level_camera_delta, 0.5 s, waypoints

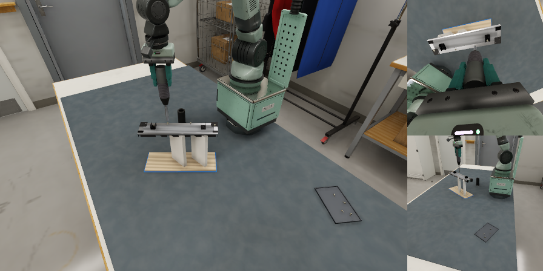R -140 350 702, 0 100 1, -100 0 -1, 37. Camera 1482, 0 65 76, 100 0 0

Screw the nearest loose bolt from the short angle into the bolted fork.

R499491499499500500463
